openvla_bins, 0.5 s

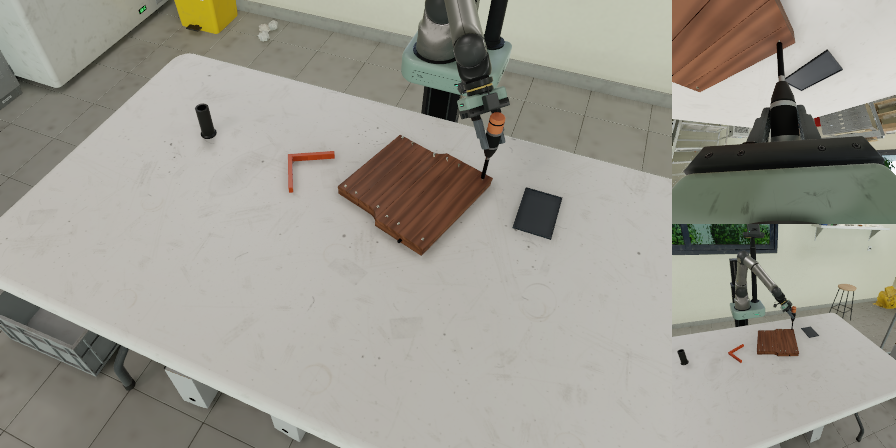R 383 -202 1343, 29 94 18, 92 -33 23, 36. Base. Camera 1849, -3 -63 -77

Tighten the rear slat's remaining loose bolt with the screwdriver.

128 131 131 128 128 128 61 128 128 128
